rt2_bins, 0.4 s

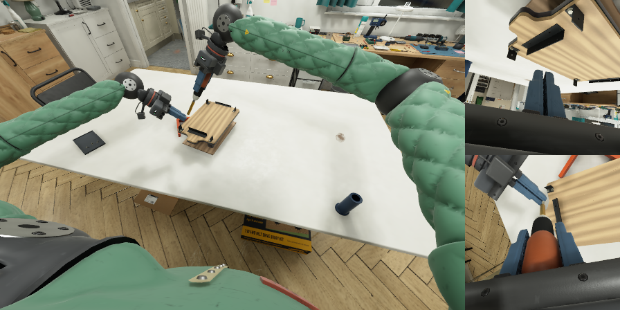R 672 277 300, -18 47 -86, 94 -19 -29, 34. L 645 362 170, 25 -68 -69, 94 34 0, 2. Camera 138 25 603, 63 15 -76, 24 -97 0

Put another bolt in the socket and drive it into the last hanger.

0 128 129 126 128 128 128 255 128 128 128 128 128 128 255
